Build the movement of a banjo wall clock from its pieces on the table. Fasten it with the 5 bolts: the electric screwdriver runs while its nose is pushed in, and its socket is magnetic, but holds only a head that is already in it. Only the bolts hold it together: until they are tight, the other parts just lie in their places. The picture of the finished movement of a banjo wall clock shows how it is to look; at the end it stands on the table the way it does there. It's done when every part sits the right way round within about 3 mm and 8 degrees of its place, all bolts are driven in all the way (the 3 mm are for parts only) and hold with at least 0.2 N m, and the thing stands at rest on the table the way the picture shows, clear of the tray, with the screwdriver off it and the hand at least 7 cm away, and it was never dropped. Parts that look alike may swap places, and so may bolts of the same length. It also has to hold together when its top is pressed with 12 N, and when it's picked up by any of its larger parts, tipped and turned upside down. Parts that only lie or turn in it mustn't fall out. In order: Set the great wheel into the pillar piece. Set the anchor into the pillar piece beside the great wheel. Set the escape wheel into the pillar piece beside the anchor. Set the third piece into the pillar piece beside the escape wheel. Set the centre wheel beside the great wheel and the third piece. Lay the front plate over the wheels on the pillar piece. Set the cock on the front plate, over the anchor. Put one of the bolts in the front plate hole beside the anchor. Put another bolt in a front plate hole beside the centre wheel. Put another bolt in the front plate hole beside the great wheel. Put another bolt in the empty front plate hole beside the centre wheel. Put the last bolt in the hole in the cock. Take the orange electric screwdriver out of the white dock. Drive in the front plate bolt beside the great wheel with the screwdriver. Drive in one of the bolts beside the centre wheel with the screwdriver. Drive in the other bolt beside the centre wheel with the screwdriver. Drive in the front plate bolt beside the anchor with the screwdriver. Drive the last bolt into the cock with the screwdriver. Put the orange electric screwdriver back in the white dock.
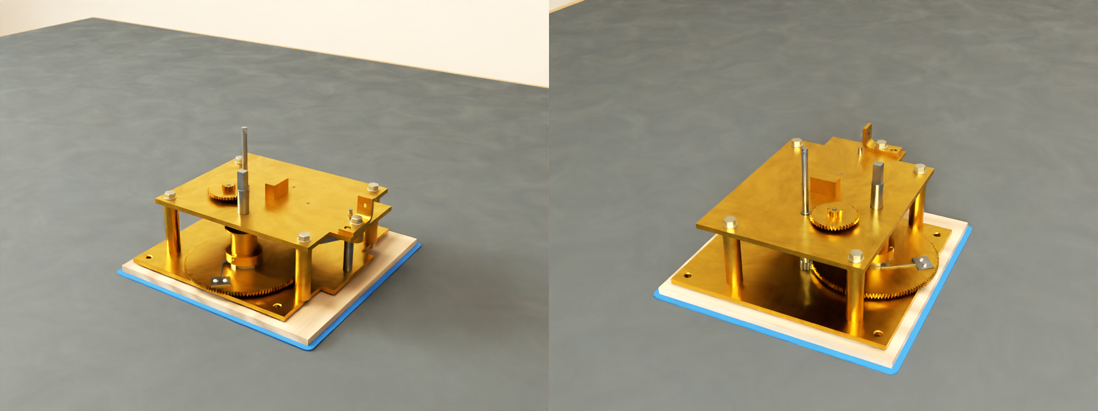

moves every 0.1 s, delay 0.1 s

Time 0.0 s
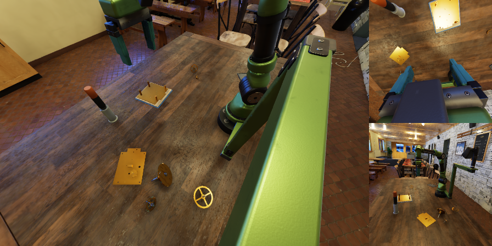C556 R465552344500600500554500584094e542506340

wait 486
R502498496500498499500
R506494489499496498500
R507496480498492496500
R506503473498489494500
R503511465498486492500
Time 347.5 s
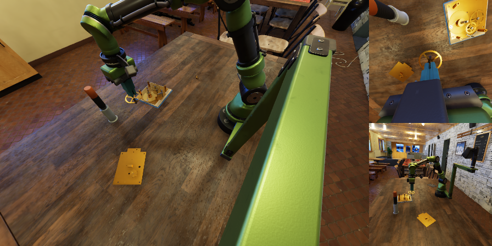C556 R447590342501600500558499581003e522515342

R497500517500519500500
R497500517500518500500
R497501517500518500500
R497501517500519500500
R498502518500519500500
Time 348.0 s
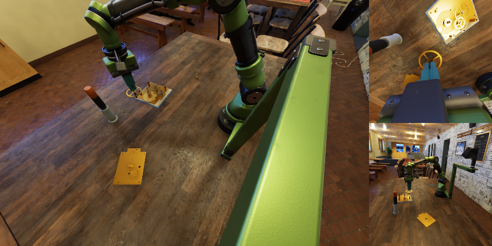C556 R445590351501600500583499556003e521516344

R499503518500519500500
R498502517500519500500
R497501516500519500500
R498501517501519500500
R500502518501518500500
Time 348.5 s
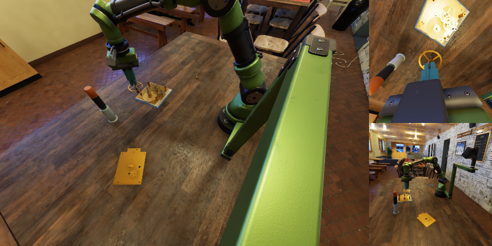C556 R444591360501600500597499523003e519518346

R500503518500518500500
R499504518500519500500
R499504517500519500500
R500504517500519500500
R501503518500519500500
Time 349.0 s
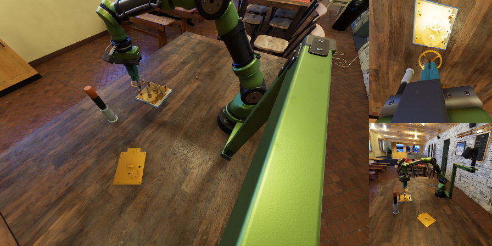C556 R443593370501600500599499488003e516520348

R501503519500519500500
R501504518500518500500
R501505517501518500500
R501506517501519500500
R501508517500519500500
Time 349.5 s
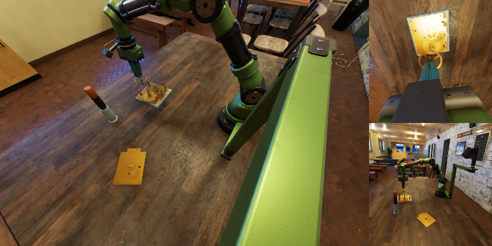C556 R444595378501600500591499458003e514522350

R501510517500519501500
R503512518500519501500
R504515518500517500500
R504518516500516500500
R503518511500512500500
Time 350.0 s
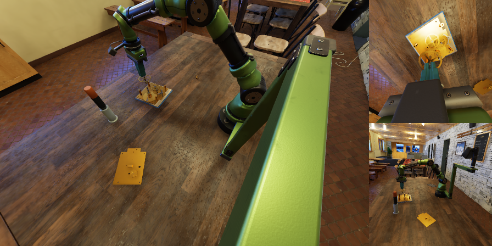C556 R445602389500600499569499427003e512525353

R502516507500508500500
R501510504500504500500
hold
hold
hold
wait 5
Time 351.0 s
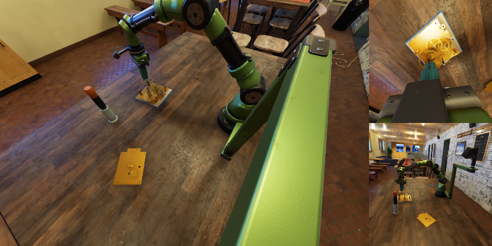C556 R446607391500600499561499420003e510527354

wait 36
R499504500501500499500
R498510501501498497500
R498515500501498496500
R499518500
R499516500
R499511500500499500500
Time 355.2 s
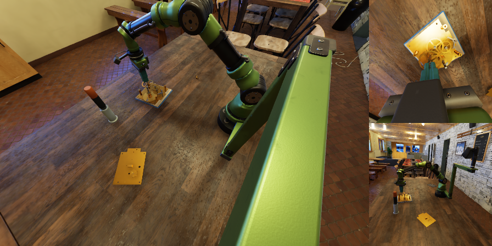C556 R445613391504600501562498421003e507530354

R499505500
R500502499
hold
R500501499
hold
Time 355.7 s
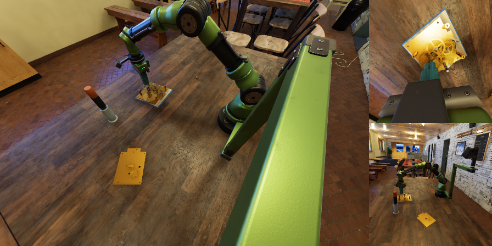C556 R445616391504600501563498422003e506531354

hold
hold
R500500500
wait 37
R499500500
hold
hold
hold
hold
hold
hold
hold
hold
hold
hold
hold
hold
hold
hold
hold
hold
hold
hold
hold
hold
hold
hold
hold
hold
hold
hold
hold
hold
hold
hold
hold
hold
hold
hold
R501500500
hold
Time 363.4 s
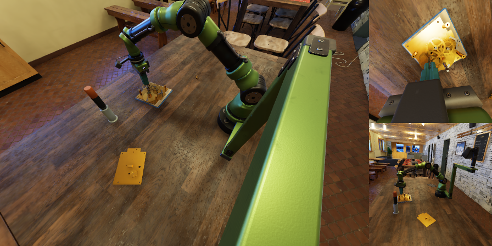C556 R445617391504600501563498422003e506532354

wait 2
R500501500
R500501501
R500500501500501500500
R500500500
hold
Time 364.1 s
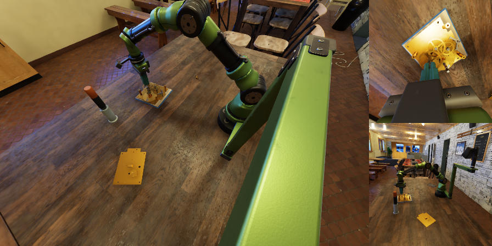C556 R445617391504600501562498422003e506532354

hold
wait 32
R500501501
R500502501
R500502501
R500502501
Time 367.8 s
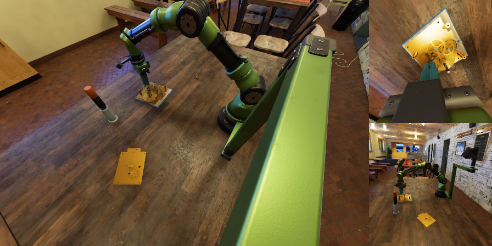C556 R445617391504600501562498421003e506532355

hold
R500501500
R500502500
R500502501
R500502501
R500503501
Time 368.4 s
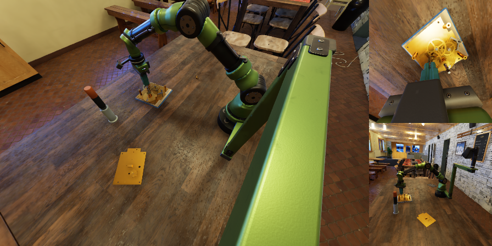C556 R445618392504600500562498421003e505532355

hold
hold
R500502501
hold
hold
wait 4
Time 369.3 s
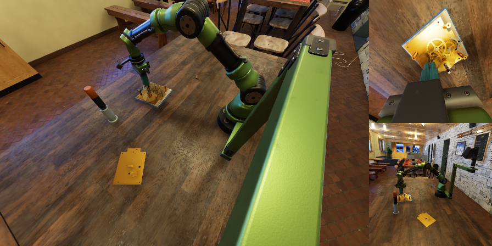C556 R445618392505600500562497421003e505532355

hold
Re498501496
hold
hold
hold
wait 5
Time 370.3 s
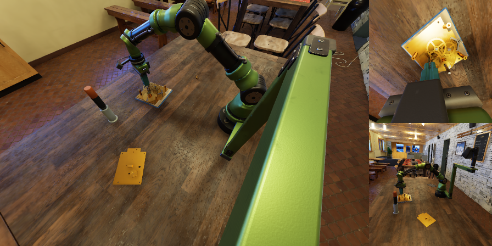C556 R445618392505600500562497421003e505533354

hold
hold
hold
hold
hold
hold
hold
hold
hold
hold
hold
hold
hold
hold
hold
hold
hold
hold
hold
hold
hold
hold
hold
hold
hold
hold
hold
hold
R500501501
R500502501
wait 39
R501502501501500501500
R501501501501499502500
R501501501502499503500
R501501501502500503500
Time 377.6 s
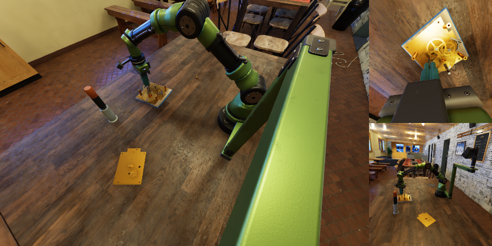C556 R445618392503600500562498422003e505532354

R501501501
R501501501501500502500
hold
hold
hold
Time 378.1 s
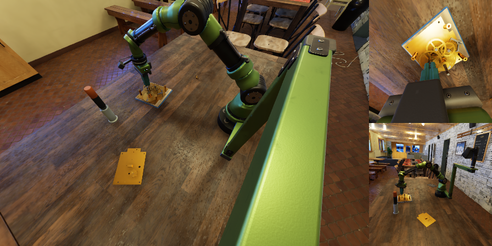C556 R446618391499600501562501422003e507530353

hold
hold
hold
hold
hold
Re498501495
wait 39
R500499500
R500498500
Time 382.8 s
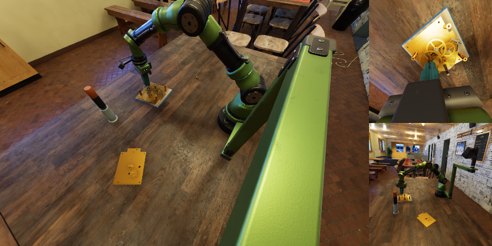C556 R446618391499600501562501422003e506530352

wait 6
R500501500
hold
R500502500
hold
hold
hold
hold
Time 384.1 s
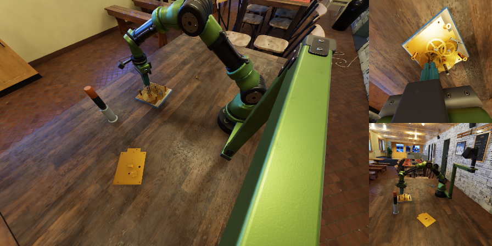C556 R446618391499600502562502422003e507530352

hold
hold
hold
R500501500
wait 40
R500500500
R500499500
hold
hold
hold
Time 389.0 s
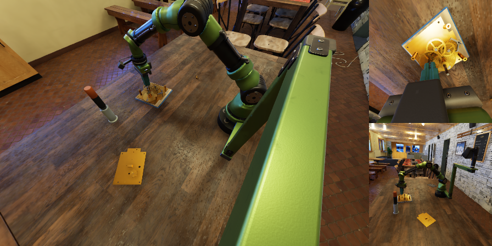C556 R446618391499600502562502422003e507530352

hold
hold
hold
R500501500
hold
R500502499
hold
hold
hold
hold
R500502499
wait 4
Re498502497
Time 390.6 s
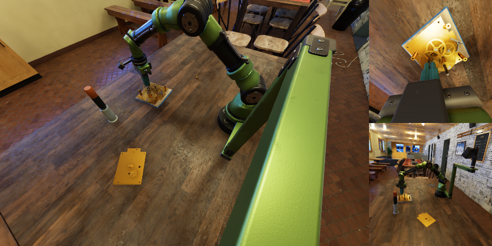C556 R446618391499600502562502422003e507530352

hold
hold
hold
hold
hold
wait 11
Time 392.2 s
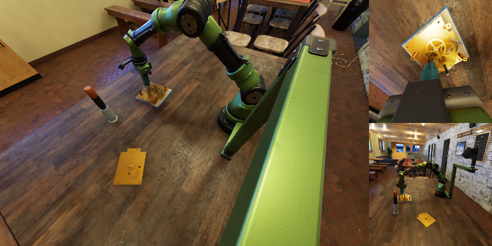C556 R446618391499600502562502422003e506530351

hold
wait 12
R500502500500500500514
R500502500500500500512
hold
hold
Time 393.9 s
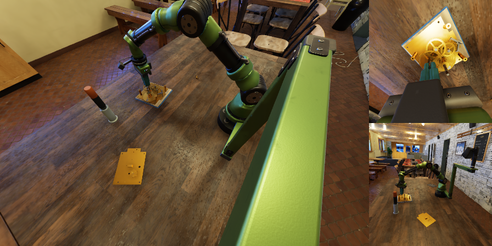C556 R446619391499600502562502422012e506530351

hold
hold
R500496500
R500491500
R500485500500500500504
R500479500
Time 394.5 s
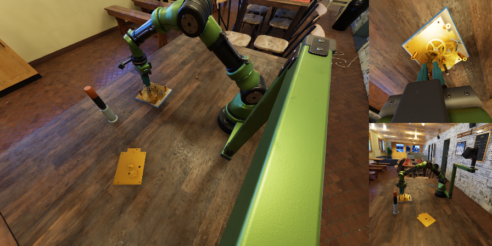C556 R446617391499600502562502422015e506530351

R500474500500500500521
R500472500
R500476499500500500528
R500482499
R500489499
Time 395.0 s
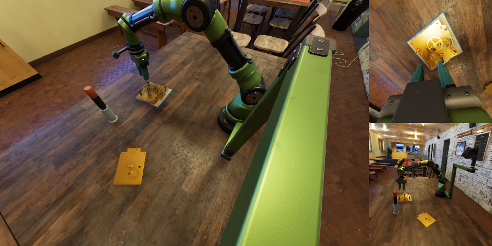C556 R446605391499600502562502422044e510526350

hold
hold
hold
hold
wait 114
R499497497500498500500
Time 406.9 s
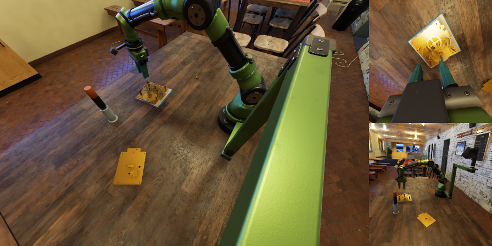C556 R446602391499600502562502422044e510525350

R497493492500495500500
R495491485500491500500
R494492479501487500500
R494494475501483500500
R494496473501482500500
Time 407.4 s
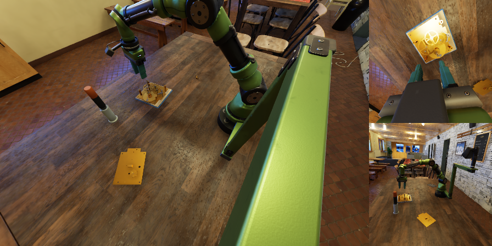C556 R444598384499600503574503433044e512524347

R493497472501481500500
R492497473501481500500
R493497472501481500500
R494498471501481500500
R495501470501481500500
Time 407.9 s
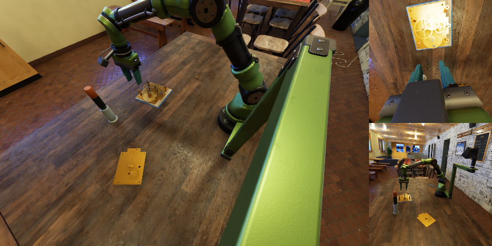C556 R440597368497600504593504463044e513522342

R496503471501481500500
R497503471501481500500
R498501470501481500500
R499500470502482500500
R499501470502482500500
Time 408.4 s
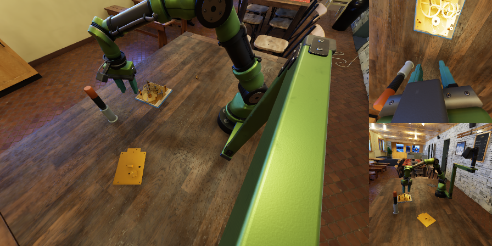C556 R438597353496600505600504498044e515520338

R499503470501481499500
R498504471501481499500
R498505472501481500500
R499505471501481500500
R500504470501481500500
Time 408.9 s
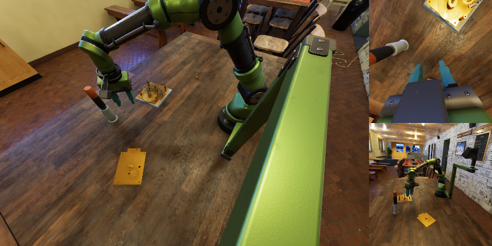C556 R438599337494600506594503533044e516520333

R499504469501481500500
R499503470502481500500
R499503471502482500500
R500504470501482500500
R501504471501481500500
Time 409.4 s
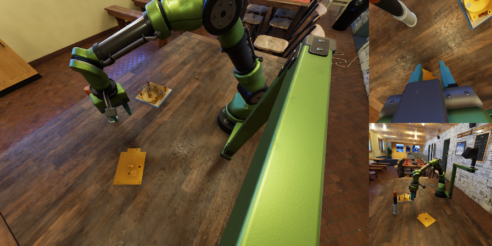C556 R438601321492599507577502563044e516521329

R502505471502481500500
R503506471502481500500
R504507470501481500500
R505508471501481500500
R505508470502481500500
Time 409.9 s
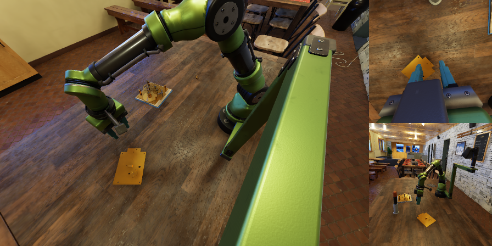C556 R439604305490599506550500587044e515522324

R504508470502481500500
R504509469502481500500
R504512469502482500500
R504514471501482501500
R504517475501484501500e493508497
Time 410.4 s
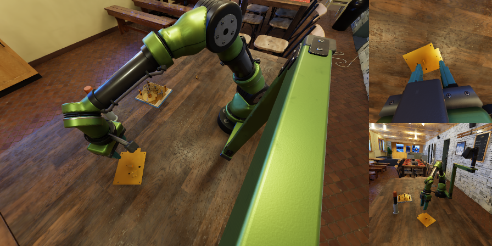C556 R441610288487599506517496598044e514525319

R504518480501487500500
R503518486501491500500
R502513491500495500500
R501506497500498500500
R500501500
